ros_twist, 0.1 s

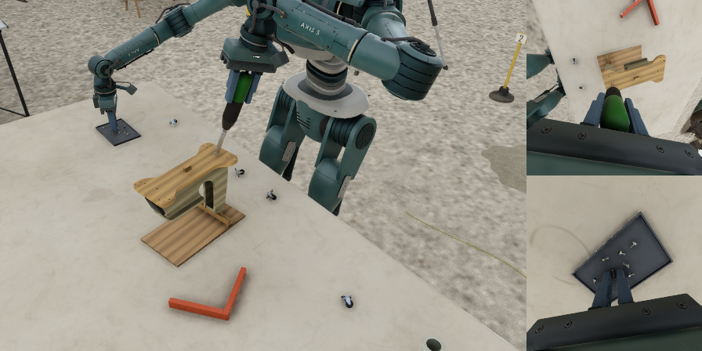R 487 -446 22, 0 0 -100, 43 90 0, 11. L 399 177 350, 23 -18 -96, 94 -22 26, 34. Base. Camera 902 918 800, -49 -64 -60, -79 61 0

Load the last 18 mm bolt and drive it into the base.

right_twist: {linear: {x: 0.003, y: 0.004, z: -0.026}, angular: {x: 0.00, y: 0.00, z: 0.00}}
right_gripper: {position: 0.011}
left_twist: {linear: {x: 0.000, y: 0.000, z: 0.000}, angular: {x: 0.00, y: 0.00, z: 0.00}}
left_gripper: {position: 0.000}
cmd_vel: {linear: {x: 0.000, y: 0.000}, angular: {z: 0.00}}
